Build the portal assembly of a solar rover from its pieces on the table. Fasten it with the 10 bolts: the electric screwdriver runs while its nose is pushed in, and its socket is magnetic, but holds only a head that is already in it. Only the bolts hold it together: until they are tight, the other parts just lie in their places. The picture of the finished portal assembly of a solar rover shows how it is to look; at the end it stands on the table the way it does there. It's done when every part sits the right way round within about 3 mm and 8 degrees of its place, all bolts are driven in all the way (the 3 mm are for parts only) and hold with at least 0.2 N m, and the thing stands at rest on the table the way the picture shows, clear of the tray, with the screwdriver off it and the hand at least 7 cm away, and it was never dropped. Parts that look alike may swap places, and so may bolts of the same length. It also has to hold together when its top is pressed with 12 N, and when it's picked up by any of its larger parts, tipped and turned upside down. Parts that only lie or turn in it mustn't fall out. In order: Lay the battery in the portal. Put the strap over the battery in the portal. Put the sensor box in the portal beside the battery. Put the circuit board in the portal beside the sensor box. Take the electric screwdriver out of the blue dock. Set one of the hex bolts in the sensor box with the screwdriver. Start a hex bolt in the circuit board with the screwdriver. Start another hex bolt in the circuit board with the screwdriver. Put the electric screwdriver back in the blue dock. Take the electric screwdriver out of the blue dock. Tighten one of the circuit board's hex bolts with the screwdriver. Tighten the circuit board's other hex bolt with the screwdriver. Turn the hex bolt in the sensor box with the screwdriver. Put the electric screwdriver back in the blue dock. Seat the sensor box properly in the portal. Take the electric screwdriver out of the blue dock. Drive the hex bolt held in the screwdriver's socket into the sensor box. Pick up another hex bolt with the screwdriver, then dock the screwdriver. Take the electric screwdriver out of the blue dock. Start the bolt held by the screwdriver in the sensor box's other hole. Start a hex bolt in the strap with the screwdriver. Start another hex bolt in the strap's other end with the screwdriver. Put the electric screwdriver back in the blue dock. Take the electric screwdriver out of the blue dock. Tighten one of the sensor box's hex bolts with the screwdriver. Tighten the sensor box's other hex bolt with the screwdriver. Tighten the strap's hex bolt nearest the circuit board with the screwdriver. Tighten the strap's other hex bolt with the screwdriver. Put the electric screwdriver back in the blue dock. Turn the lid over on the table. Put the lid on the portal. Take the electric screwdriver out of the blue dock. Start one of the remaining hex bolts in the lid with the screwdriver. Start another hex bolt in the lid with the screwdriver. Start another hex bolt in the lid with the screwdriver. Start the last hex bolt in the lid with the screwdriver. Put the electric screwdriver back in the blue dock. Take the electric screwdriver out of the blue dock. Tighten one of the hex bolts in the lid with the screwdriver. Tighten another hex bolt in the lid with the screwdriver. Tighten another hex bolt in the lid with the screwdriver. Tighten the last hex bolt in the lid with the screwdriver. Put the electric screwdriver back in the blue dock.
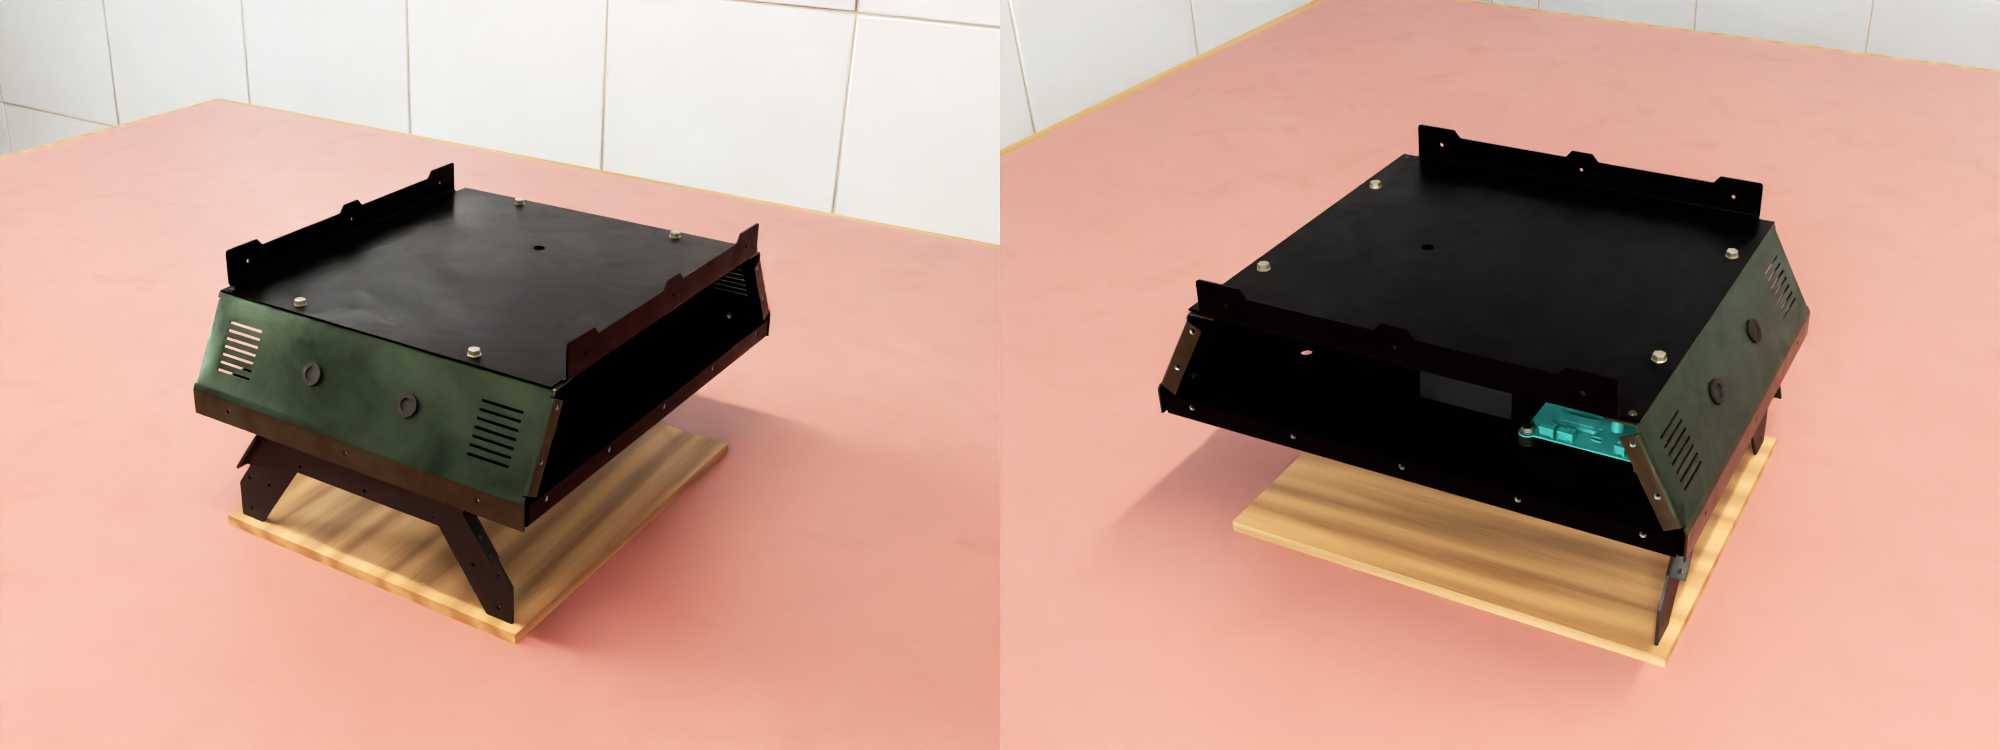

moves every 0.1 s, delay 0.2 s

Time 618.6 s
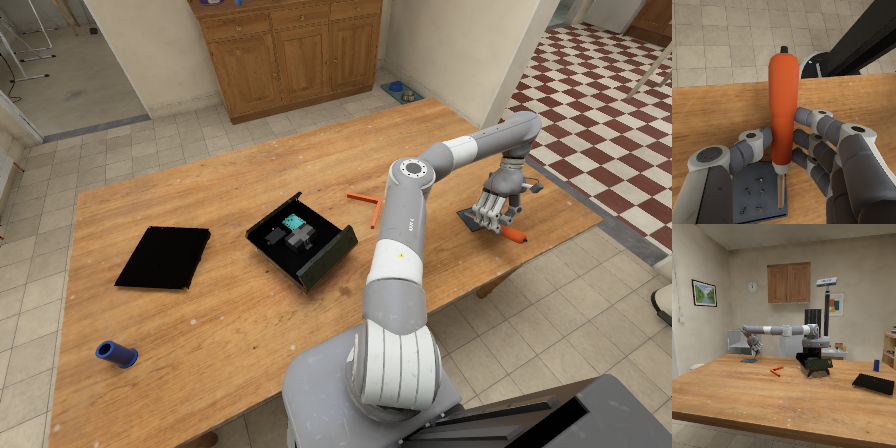C553 R627674383496585448404482478023t500474675i530520678m500520678r470521678e545617368

hold
hold
hold
hold
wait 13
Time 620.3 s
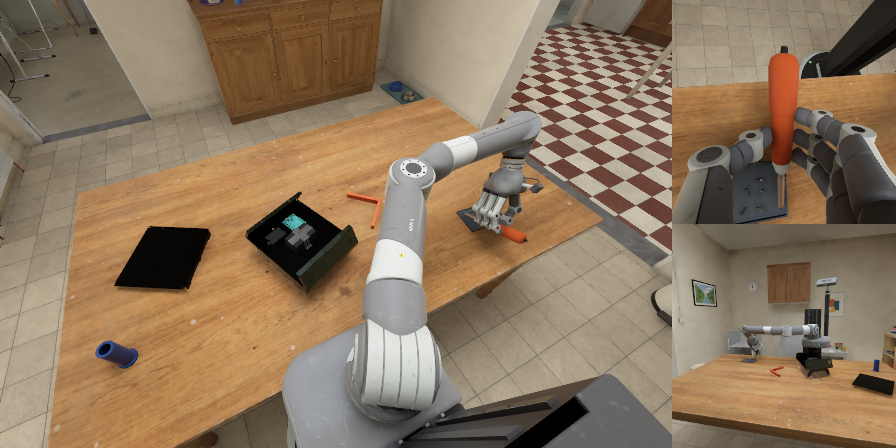C553 R627674383496585448404482478023t500474675i530520678m500520678r470521678e545617368

hold
hold
hold
hold
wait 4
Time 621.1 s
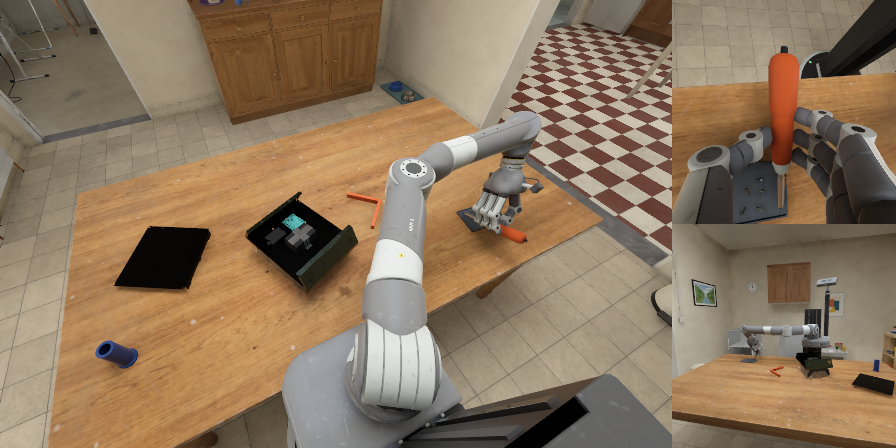C553 R627674383496585448404482478023t500474675i530520678m500520678r470521678e545617368

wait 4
R500496500
R500489500
R497481501499500499500
R489477504498498499500
